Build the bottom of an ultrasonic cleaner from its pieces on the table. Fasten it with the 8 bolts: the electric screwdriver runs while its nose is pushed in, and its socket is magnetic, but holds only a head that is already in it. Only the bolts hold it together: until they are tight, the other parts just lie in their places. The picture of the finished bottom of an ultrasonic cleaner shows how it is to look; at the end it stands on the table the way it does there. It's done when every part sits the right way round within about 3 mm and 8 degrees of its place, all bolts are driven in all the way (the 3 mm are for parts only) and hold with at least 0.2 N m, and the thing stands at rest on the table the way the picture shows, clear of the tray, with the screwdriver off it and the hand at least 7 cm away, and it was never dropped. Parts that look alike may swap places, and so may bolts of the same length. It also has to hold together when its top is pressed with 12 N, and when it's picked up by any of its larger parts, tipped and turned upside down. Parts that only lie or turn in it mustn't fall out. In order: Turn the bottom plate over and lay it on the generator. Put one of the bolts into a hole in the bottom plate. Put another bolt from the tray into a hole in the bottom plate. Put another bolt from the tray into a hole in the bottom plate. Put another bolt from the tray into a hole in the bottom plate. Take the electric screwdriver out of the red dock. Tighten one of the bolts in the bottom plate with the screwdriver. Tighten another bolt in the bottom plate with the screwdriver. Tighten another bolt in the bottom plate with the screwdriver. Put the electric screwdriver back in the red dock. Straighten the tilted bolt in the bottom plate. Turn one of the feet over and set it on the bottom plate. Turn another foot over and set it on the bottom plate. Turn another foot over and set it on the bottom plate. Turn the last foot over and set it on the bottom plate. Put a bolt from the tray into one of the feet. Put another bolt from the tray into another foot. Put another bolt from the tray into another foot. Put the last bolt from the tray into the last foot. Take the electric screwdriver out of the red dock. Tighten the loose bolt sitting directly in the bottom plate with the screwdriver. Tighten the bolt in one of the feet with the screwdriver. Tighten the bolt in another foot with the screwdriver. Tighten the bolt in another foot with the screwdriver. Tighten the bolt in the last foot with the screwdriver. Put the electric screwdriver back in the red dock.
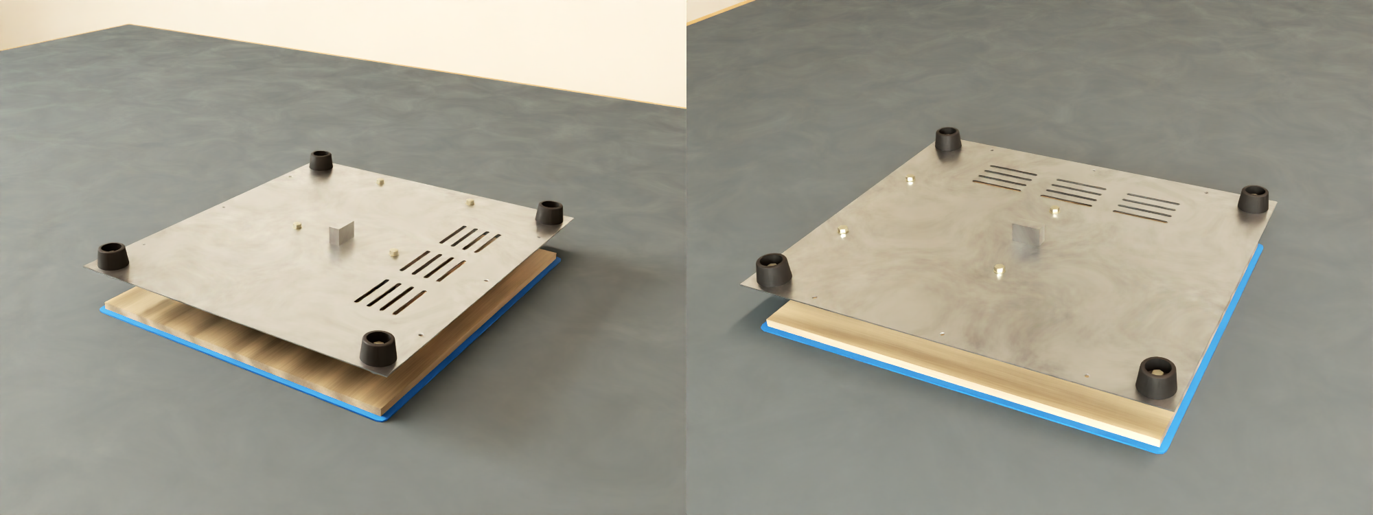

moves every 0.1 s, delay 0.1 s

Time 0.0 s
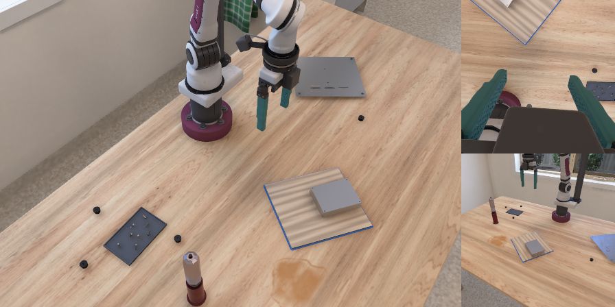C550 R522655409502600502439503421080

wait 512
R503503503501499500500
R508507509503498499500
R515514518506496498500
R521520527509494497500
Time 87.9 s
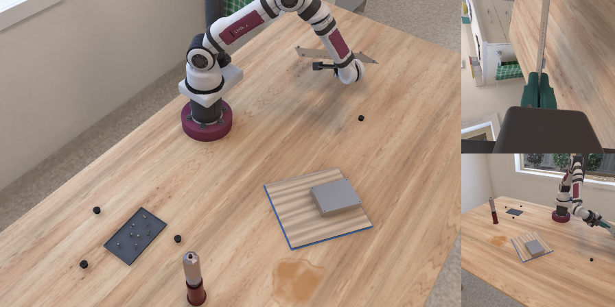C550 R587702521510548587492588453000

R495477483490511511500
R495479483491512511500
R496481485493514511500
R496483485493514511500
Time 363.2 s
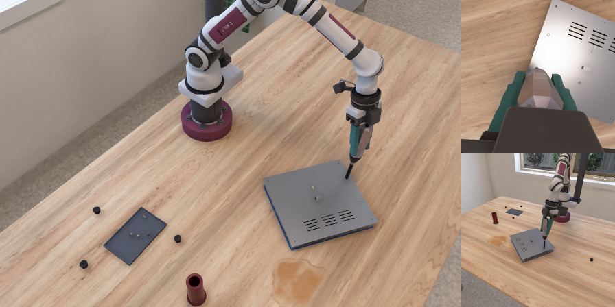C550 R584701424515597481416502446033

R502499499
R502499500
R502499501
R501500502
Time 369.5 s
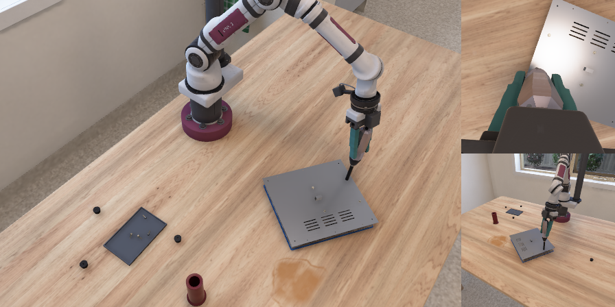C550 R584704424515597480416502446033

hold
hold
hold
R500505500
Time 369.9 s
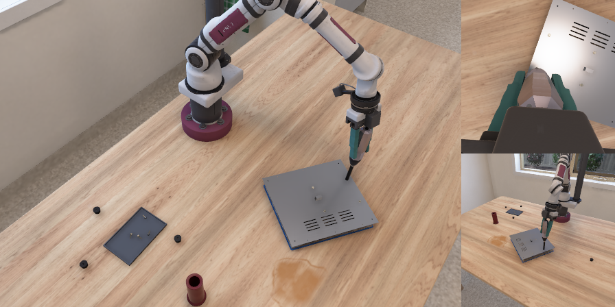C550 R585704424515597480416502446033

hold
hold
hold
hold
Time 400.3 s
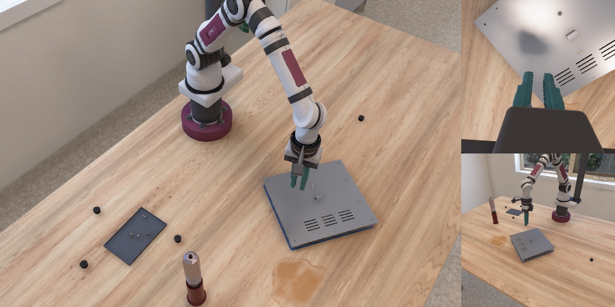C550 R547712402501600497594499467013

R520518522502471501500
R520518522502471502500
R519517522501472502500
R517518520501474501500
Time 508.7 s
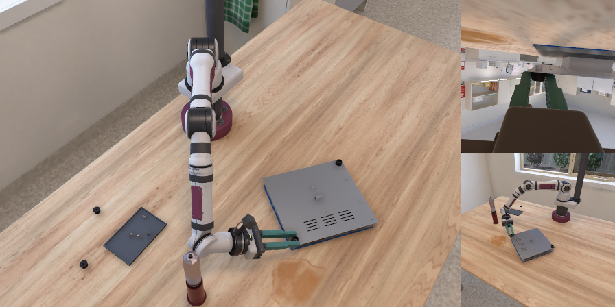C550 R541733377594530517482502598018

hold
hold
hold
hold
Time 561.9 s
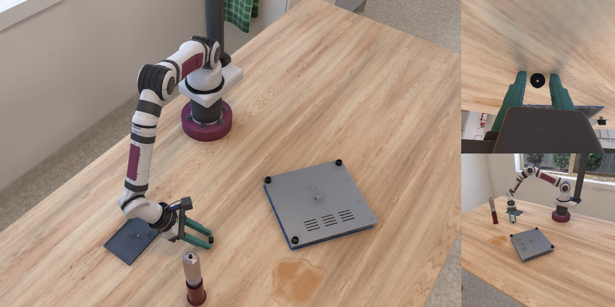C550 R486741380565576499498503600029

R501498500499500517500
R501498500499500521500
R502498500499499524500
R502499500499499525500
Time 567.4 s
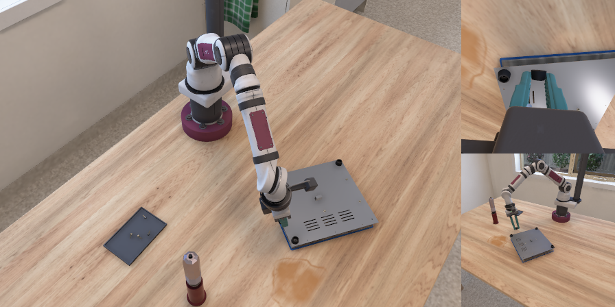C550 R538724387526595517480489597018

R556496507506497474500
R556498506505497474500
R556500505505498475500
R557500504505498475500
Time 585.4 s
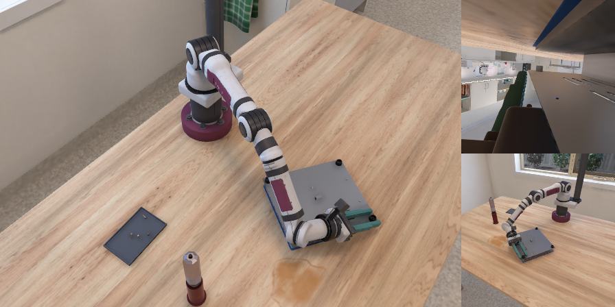C550 R596733393590530533465502594029

R484486495501503505481
R470488493503505510500
R458491493504506513500
R450493495505507515500
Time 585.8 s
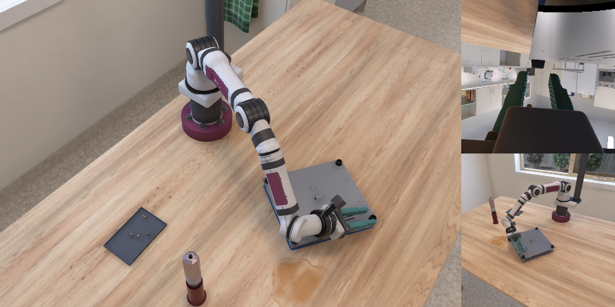C550 R589729391589536529470498595020

R446495498505507515500
R446496501505507515500
R447497502505507516500
R447497502505507516500
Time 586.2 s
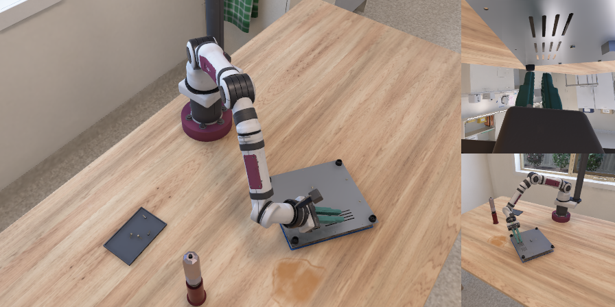C550 R569726390583552522483487598009

R447498502505507516500
R446500502505507516500
R446502502505508516500
R447502501505508516500
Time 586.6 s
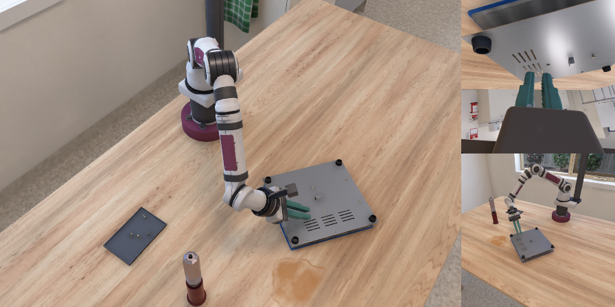C550 R548724391572567517498478597009

R447503501504508516500
R445503500504509516500
R444504501504509516500
R444505502504509517500
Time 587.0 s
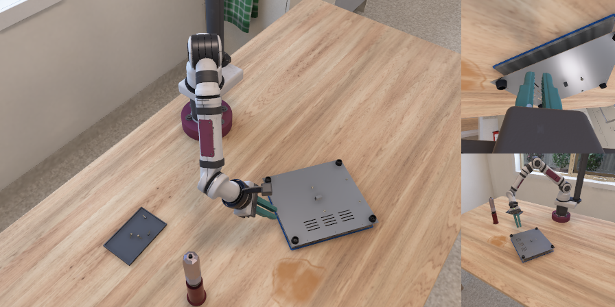C550 R524725391557581512518473595009

R445505503503509517500
R445505502503510517500
R445505501503510516500
R445506502503510516500
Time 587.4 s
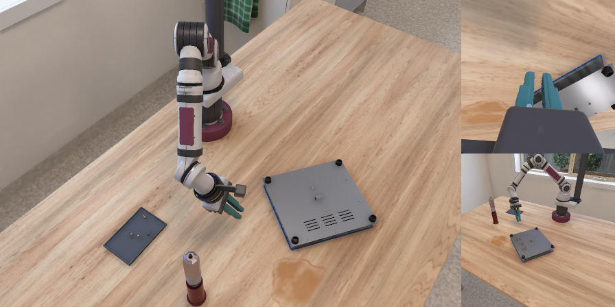C550 R505727392542590510534474590009

R444506502502510517500
R444507502502510517500
R444507502502510517500
R443506502502511517500
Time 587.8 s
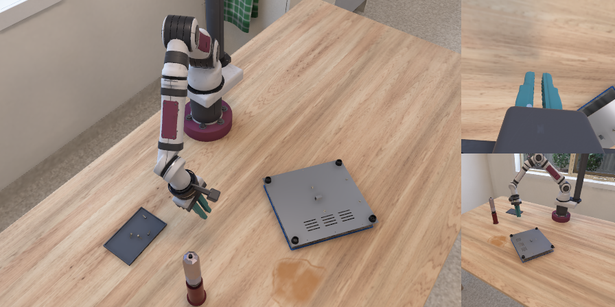C550 R480730393521597508554482582009

R443506503502511517500
R443506503502511517500
R447507503501510516500
R451507502500509515500
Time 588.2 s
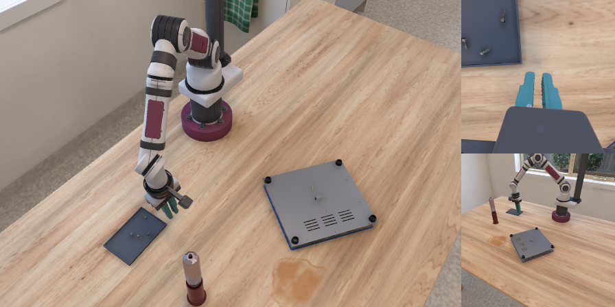C550 R461732394504600509567491574009

R463510501500507512500
R478513500500504508500
R491512499
hold
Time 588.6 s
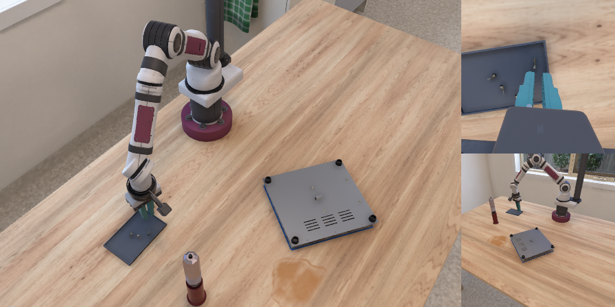C550 R446737395489599510575501566009

hold
hold
hold
hold
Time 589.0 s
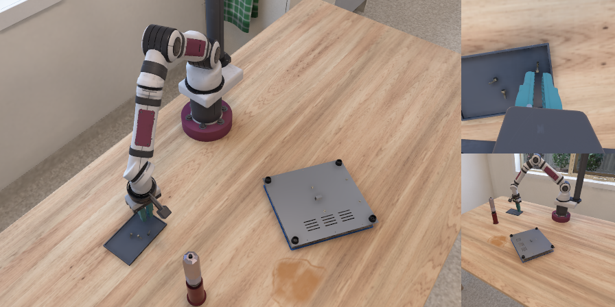C550 R446738395488599510575502566009

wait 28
R499501500
R499505500500499500500
R498508500500498500500
R499509500
R500507500
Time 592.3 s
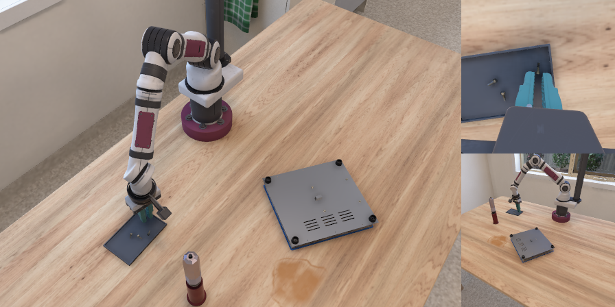C550 R445740395488599510574502567009

hold
R500501500
R500501500500500500491
hold
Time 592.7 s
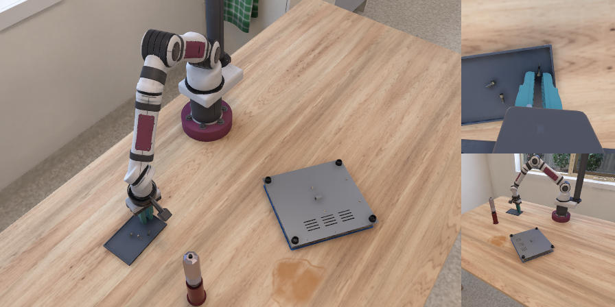C550 R445741395488599510574502568009

hold
hold
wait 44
R502497500500499499500
R506490500500498498500
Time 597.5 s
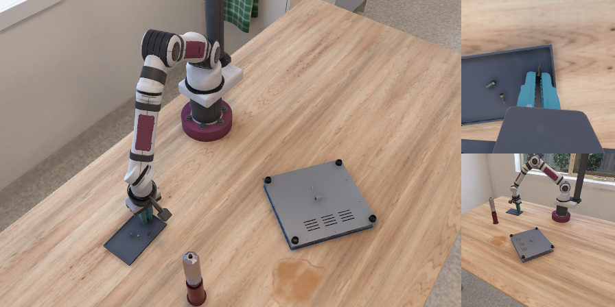C550 R445741395488599510573502568006

R517486498499496493500
R534486496498493487500
R547489493497490481500
R553491492496489478500
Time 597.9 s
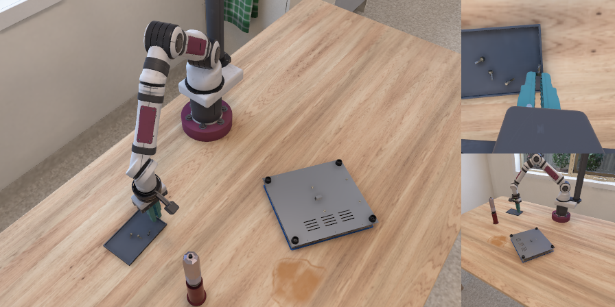C550 R455736394499600507568496573006

R555491491494488477500
R556491491493488477500
R557491490493488477500
R558492489493488476500
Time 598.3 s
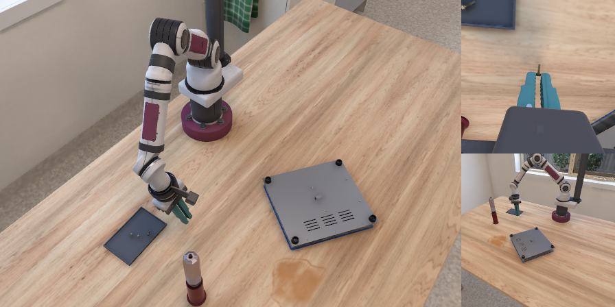C550 R476732391528596501551484584006

R559491488492488476500
R558490488491488476500
R558490489491488476500
R556491489491488476500
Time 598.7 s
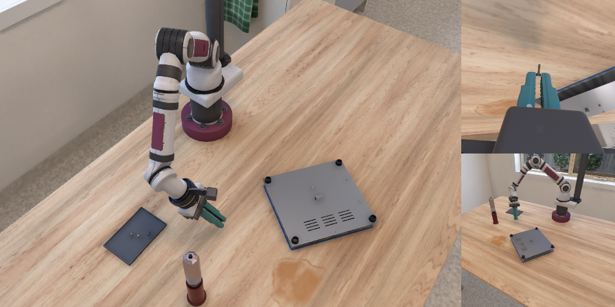C550 R498728386556583499530481594006

R556491488490488476500
R556489487490488477500
R555489486490488477500
R554489486491487477500
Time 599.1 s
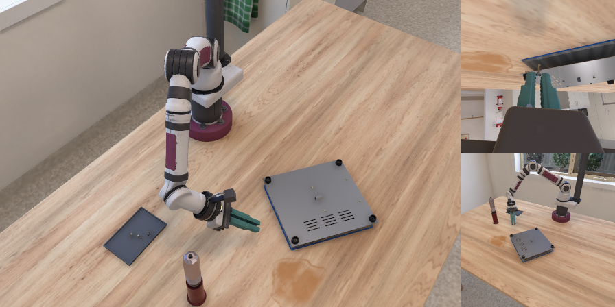C550 R520725381579562502507488599006

R550491488492486477500
R544495491493486479500
R532502494495490484500
R517509497497495491500
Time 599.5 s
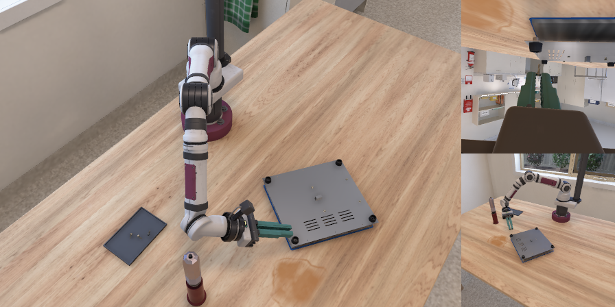C550 R538723377592538514485499599006

R506511500
R501507500499500499500
hold
hold
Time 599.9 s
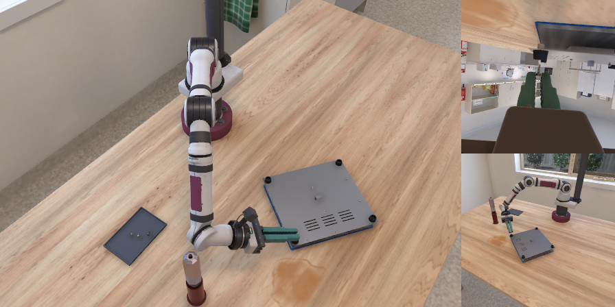C550 R541726376593533516482502598006

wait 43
R501502500
R501505500
R501505501
hold
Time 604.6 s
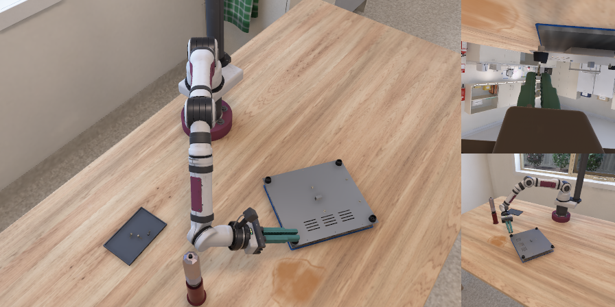C550 R541727376593533516482502598006

hold
hold
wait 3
R501501500
R501502500
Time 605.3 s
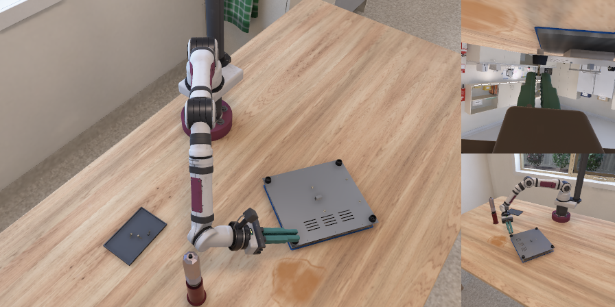C550 R541728377593533516482502598006

R501502500
R500502500
hold
R500501500
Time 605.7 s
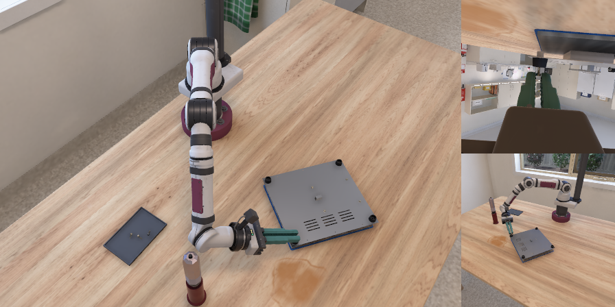C550 R541729377593533516482502598006

R500502500
hold
R500502500
hold
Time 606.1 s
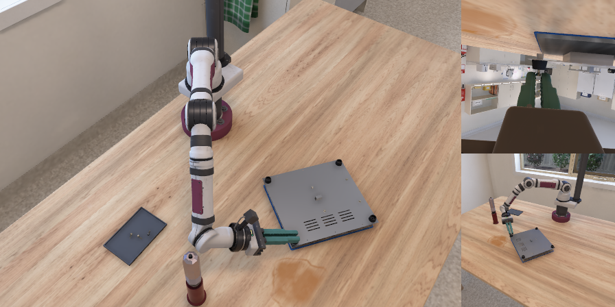C550 R541730377593533516482502598006

R500501500
R500502500
hold
R500502500
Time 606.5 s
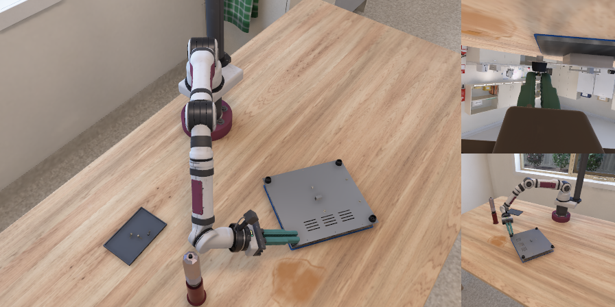C550 R541730377593533516482502598006

hold
R500502500
hold
R500503500
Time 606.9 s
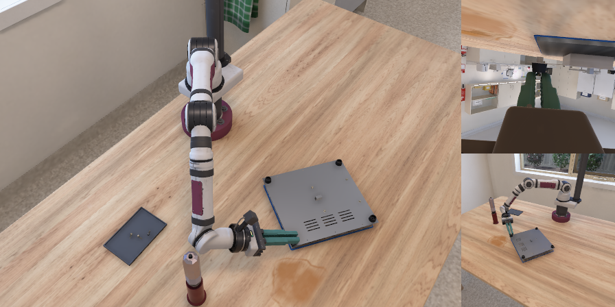C550 R541730377593533516482502598006

hold
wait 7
R500502500
R500500500500500501515
R500499500500500501507
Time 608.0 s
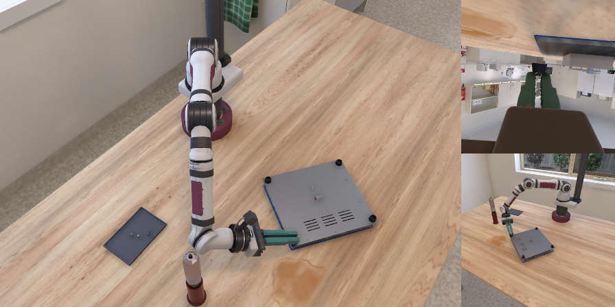C550 R541730377593532516482502598006

R500499500500500500500
R500500500
R500501500
R500501500
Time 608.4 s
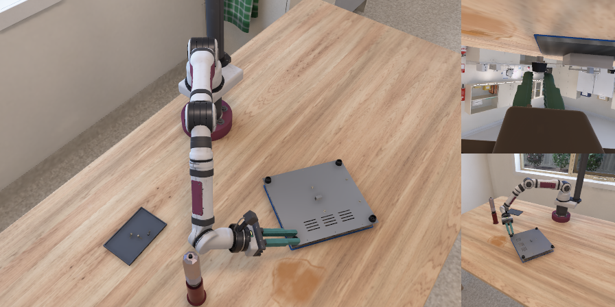C550 R541730377593533516482502598013

hold
hold
hold
hold
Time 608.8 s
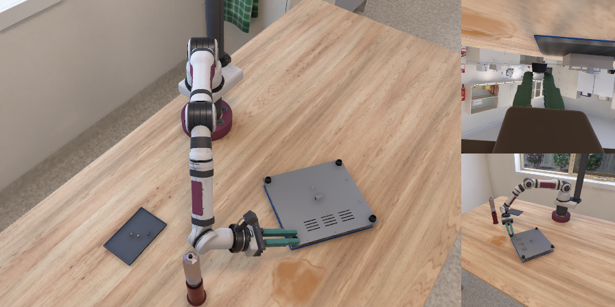C550 R541730377593533516482502598013

hold
hold
hold
hold
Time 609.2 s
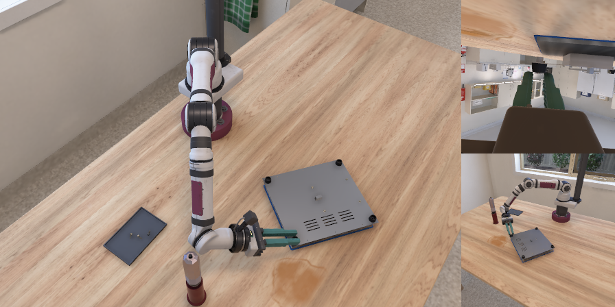C550 R541730377593533516482502598013

hold
hold
hold
hold
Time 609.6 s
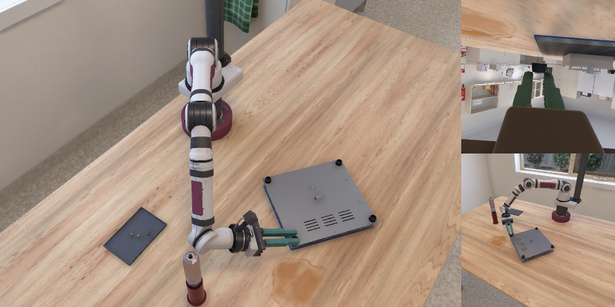C550 R541730377593533516482502598013

hold
hold
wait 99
R500500500
R497495501498500501500
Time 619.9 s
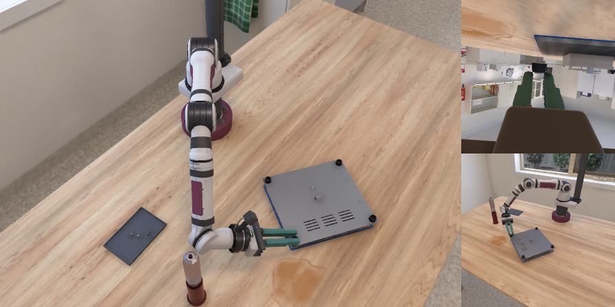C550 R541730377593533516482502598013

R491489501496500503497
R478491504490498506500
R466498508484496510500
R456503512481493512500
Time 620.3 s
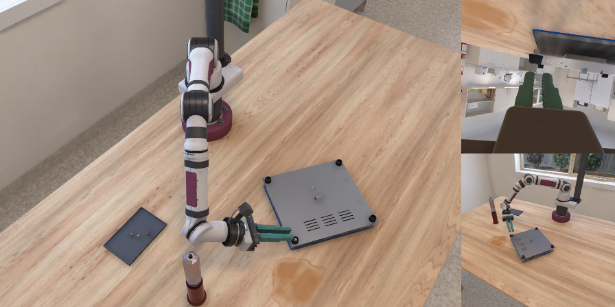C550 R535728378591540513481511598010

R450506514480491514500
R447507513481489515500
R447507511482487516500
R446506508483485516500
